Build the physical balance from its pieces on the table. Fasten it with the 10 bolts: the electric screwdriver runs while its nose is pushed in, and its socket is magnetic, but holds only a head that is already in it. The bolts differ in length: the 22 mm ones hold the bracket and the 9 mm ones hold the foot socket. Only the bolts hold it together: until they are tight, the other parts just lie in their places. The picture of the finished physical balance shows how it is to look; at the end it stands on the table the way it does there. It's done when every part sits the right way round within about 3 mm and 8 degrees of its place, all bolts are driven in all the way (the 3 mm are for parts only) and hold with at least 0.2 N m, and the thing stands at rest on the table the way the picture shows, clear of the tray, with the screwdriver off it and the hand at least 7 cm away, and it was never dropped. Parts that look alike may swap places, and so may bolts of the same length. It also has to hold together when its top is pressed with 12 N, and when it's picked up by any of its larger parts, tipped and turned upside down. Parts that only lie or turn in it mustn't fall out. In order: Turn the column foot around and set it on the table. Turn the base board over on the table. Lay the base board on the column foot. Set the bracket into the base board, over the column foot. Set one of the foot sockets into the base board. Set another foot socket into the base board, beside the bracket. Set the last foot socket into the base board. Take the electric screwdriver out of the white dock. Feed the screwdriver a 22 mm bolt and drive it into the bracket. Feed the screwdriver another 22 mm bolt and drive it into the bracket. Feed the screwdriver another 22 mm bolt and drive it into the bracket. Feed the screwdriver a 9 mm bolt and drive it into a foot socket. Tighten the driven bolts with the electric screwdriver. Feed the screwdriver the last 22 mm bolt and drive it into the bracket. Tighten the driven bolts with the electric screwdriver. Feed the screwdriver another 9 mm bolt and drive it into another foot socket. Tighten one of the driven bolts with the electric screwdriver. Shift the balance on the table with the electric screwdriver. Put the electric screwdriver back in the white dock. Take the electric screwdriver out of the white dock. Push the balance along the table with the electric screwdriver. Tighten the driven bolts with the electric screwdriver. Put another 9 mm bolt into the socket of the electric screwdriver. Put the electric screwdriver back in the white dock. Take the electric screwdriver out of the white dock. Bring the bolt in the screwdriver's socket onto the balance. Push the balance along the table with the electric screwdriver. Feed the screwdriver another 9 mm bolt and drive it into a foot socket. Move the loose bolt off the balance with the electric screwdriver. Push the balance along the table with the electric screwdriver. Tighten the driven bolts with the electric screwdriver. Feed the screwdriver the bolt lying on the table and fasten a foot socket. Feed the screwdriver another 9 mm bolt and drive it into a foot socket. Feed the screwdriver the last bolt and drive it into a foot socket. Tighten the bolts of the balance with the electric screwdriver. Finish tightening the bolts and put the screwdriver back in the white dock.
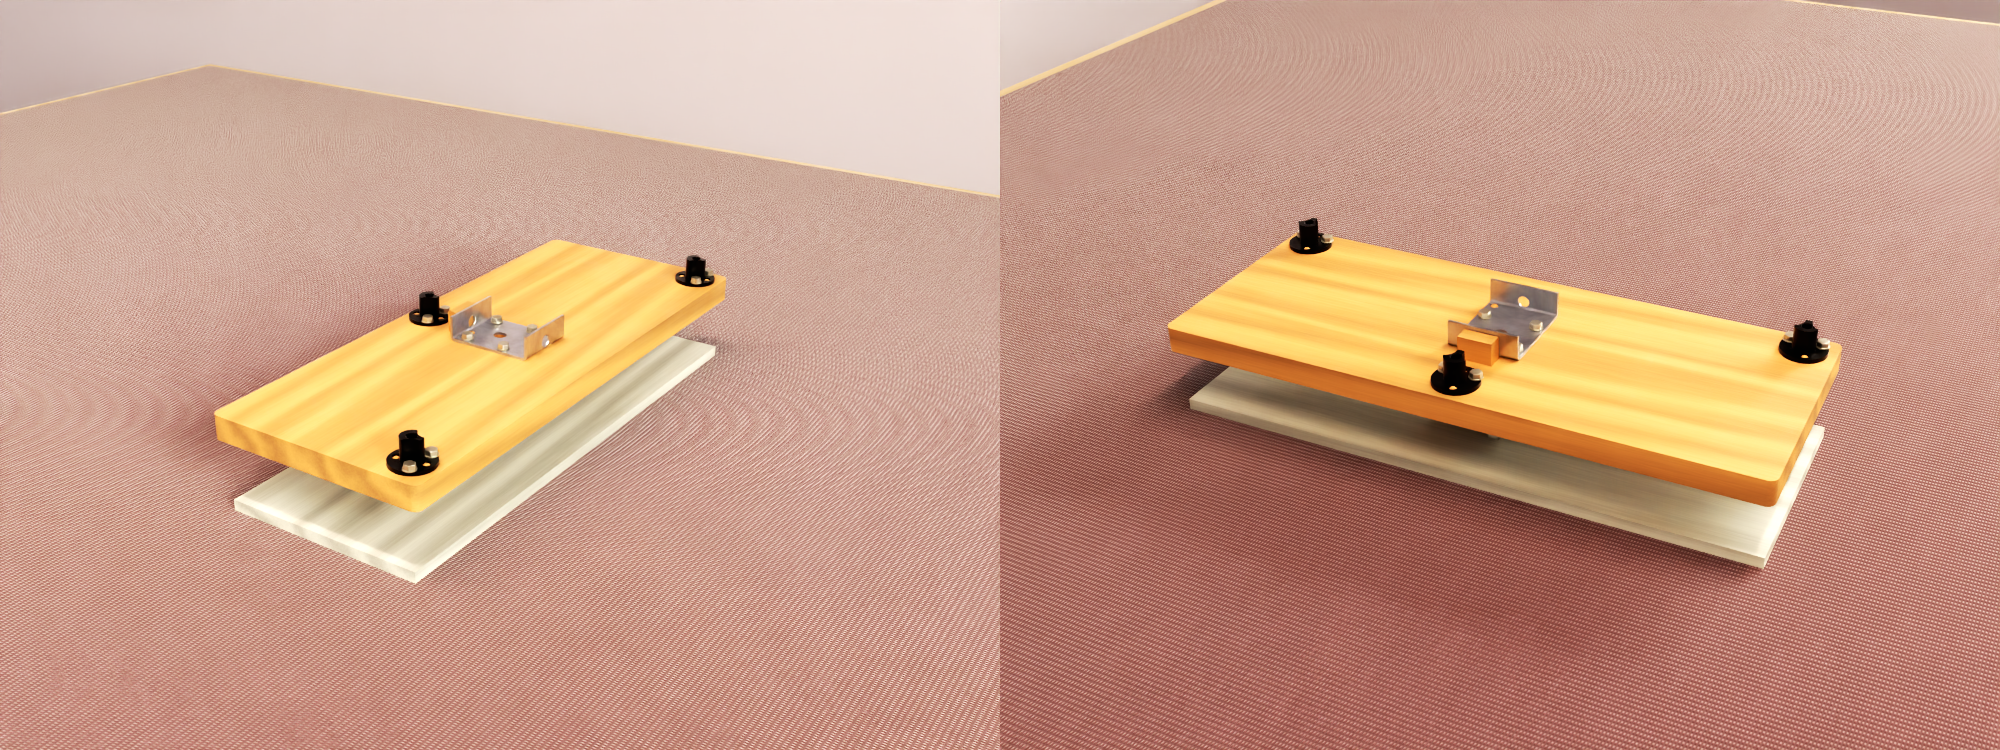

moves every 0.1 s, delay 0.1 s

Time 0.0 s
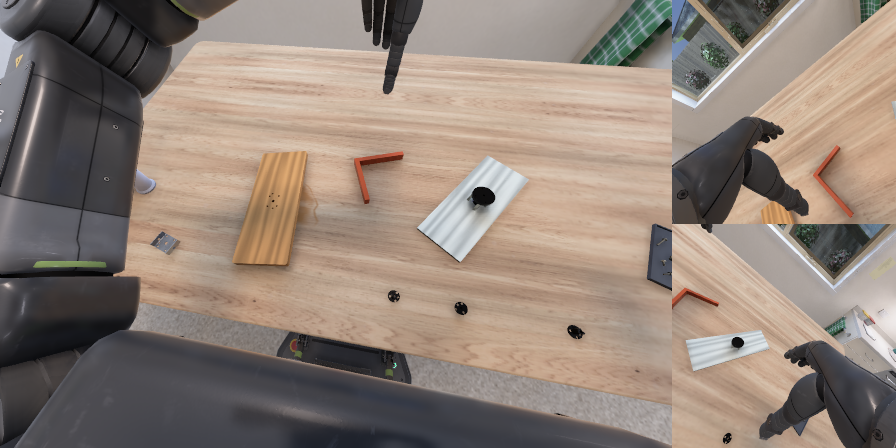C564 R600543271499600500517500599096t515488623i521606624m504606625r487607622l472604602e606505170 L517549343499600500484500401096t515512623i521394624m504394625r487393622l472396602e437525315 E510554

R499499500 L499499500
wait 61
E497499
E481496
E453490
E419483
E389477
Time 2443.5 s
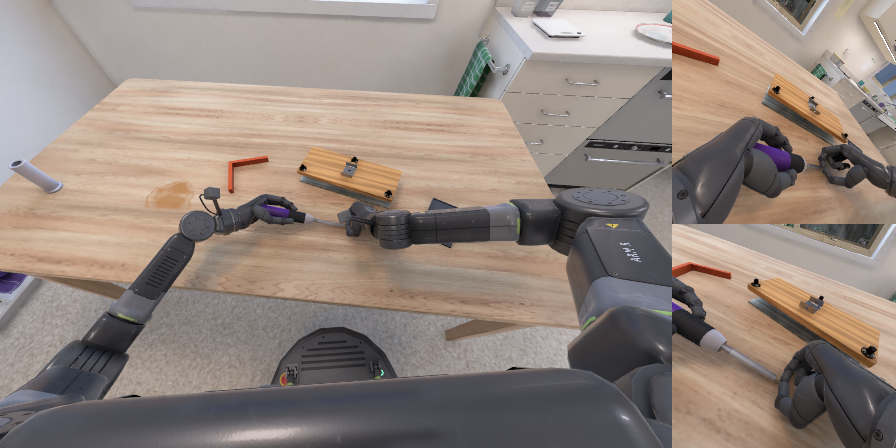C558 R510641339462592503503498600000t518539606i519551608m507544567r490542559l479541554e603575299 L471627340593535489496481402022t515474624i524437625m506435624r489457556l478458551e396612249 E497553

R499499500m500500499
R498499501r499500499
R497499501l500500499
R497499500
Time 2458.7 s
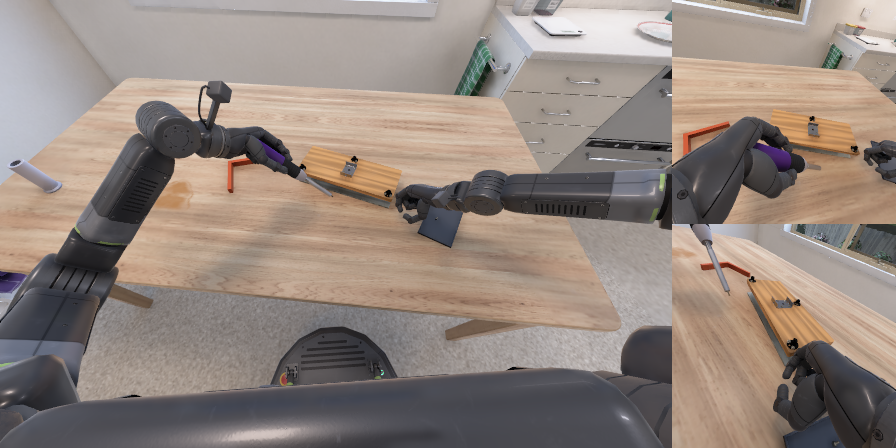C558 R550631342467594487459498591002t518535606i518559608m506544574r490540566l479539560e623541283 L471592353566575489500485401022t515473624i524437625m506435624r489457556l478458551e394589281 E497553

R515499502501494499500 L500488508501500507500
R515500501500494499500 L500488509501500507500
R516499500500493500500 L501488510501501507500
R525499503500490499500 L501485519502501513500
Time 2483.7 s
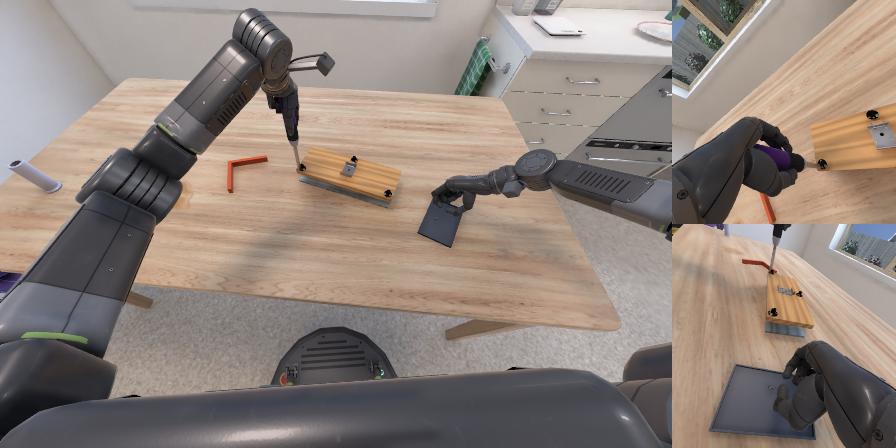C558 R578631346476595479430498571002t518535606i518559608m506544574r490540566l479539560e629554274 L473589384494600493502493400023t515473624i524436625m506435625r490460562l479460553e424565308 E497553

Lr500500497l500499499
L497501498500500499500l500499499
L493501498500500496500m500511495
L488501497500500493500r501499497
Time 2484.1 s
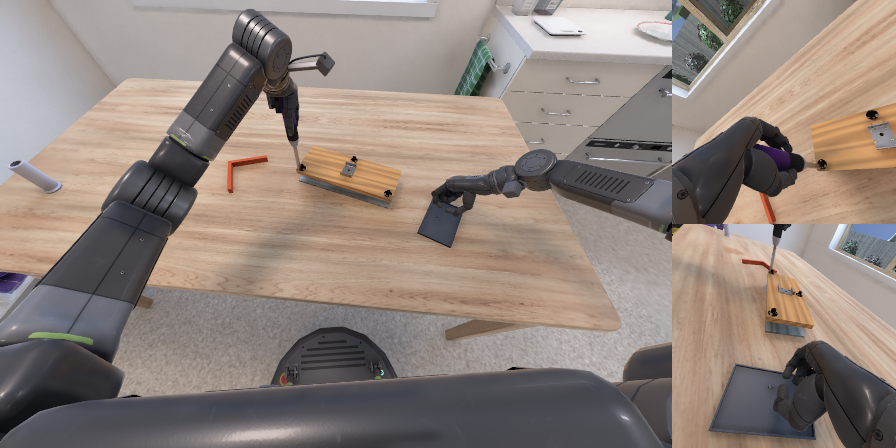C558 R578631346476595479430498571002t518535606i518559608m506544574r490540566l479539560e628554274 L472589384494600493502493400023t515473624i524436625m506435625r490460560l478459551e428571308 E497553

L485501497501500490500
L484501496501500489500
L483502496501500489500
L483502497501500489500r500499497
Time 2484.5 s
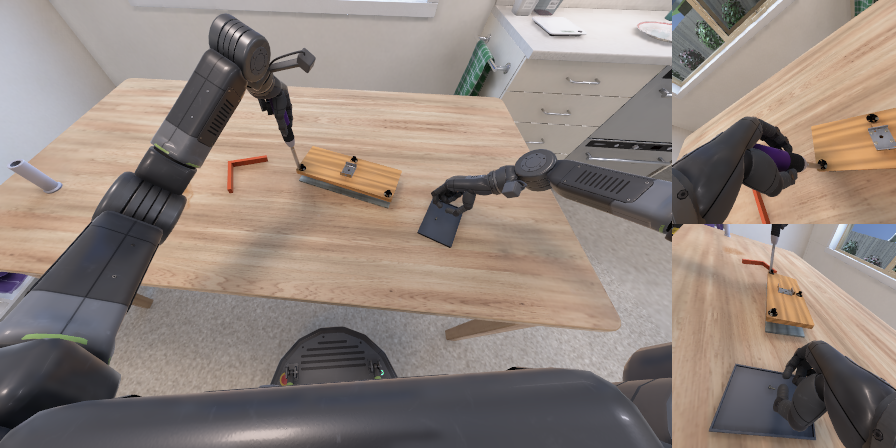C558 R578631346476595479430498571002t518535606i518559608m506544574r490540566l479539560e629554274 L468589383506600494501494400023t516473624i524436625m506435625r490460560l478458551e422575305 E497553

L483503497501500489500
L483503496501500489500
L484504496501500489500
L485504497501500490500r500499498
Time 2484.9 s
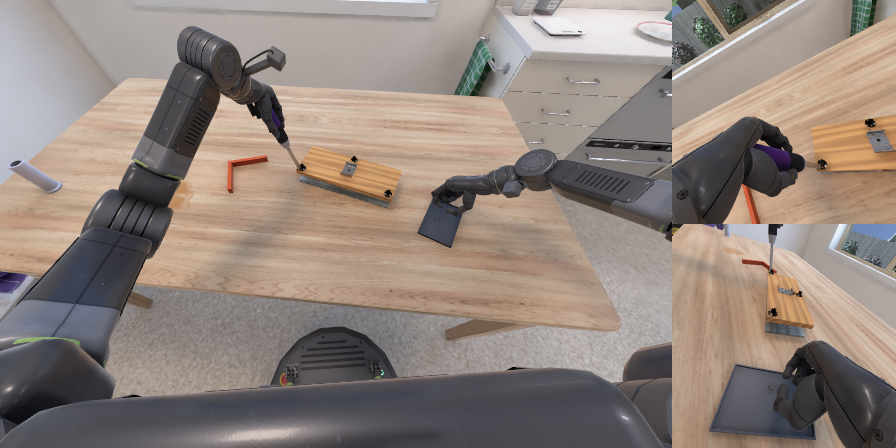C558 R578631346476595479430498571002t518535606i518559608m506544574r490540566l479539560e629554274 L462590382523597496500496400023t516473624i524436625m506435625r490459558l478458551e414581300 E497553

L486503497501500491500
L489500497500500493500i498513495
L491496497500500496500t500476492r500499498
L495490498
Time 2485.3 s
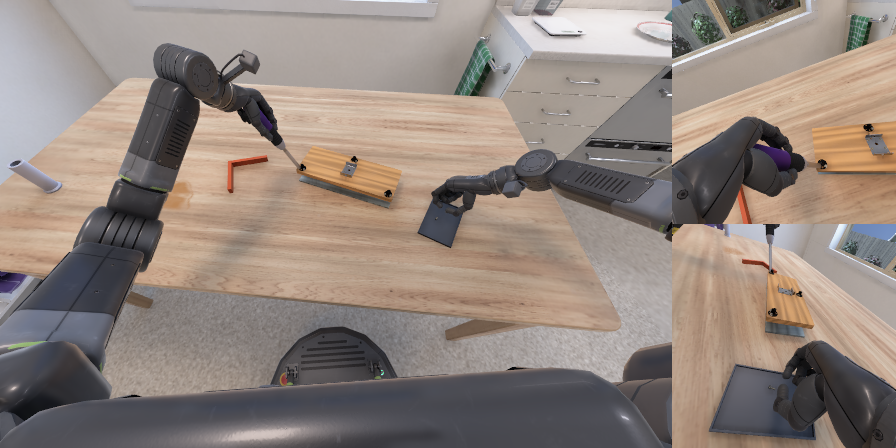C558 R578631346476595479430498571002t518535606i518559608m506544574r490540566l479539560e629554274 L458592382534594497500497400023t516473624i524436625m506435625r490459558l478458551e411584297 E497553

L497484498
L498482499r500499498
L499483498
L499488498
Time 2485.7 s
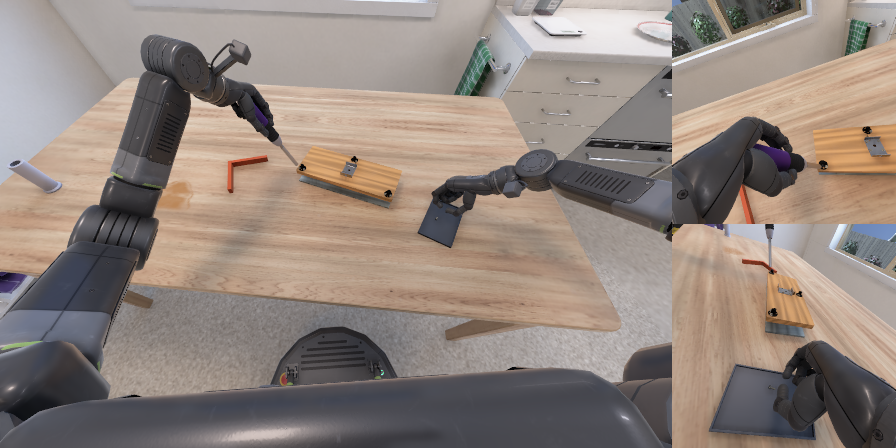C558 R578631346476595479430498571002t518535606i518559608m506544574r490540566l479539560e629554273 L457587381534594497500497400023t515473624i524436625m506435625r490458557l478458551e410582297 E497553

Lr500499498
hold
hold
hold
hold
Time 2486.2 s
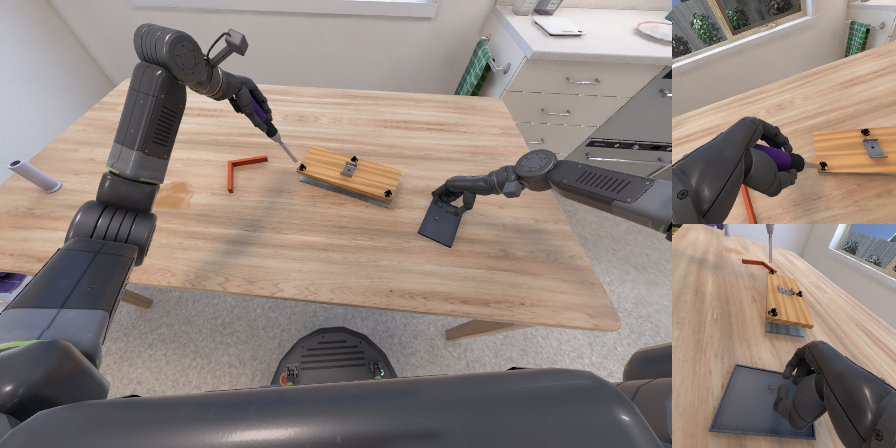C558 R578631346476595479430498571002t518535606i518559608m506544574r490540566l479539560e629554273 L457585381534594497500497400023t515473624i524436625m506435625r489458557l478458551e410581298 E497553

hold
hold
hold
hold
hold
hold
hold
hold
hold
hold
Lt501476492
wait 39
Li497513496
hold
hold
hold
hold
hold
hold
hold
hold
hold
hold
hold
hold
hold
hold
hold
hold
hold
hold
hold
hold
hold
Lt500476492
R499499499
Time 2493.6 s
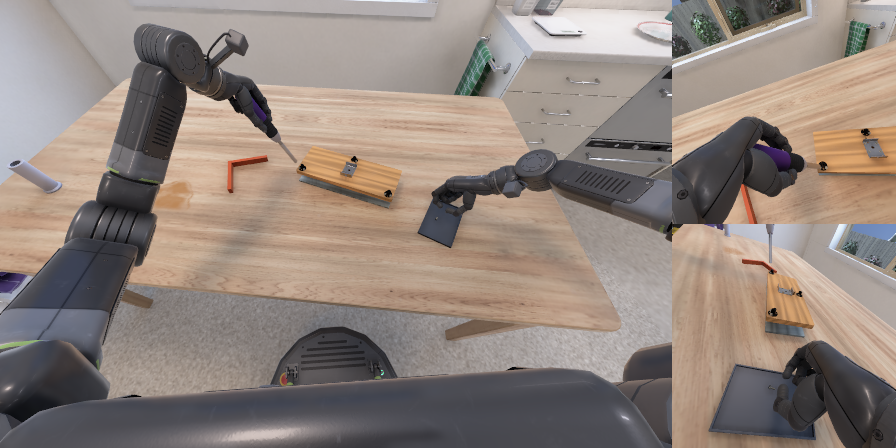C558 R578631346476595479430498571002t518535606i518559608m506544574r490540566l479539560e629554273 L457585381534594497500497400023t515473624i523436625m506435625r489458557l478458551e410581298 E497553

R498501498500503500500
R498504496500508499500
R498508494500514499500
R497511494500516500500
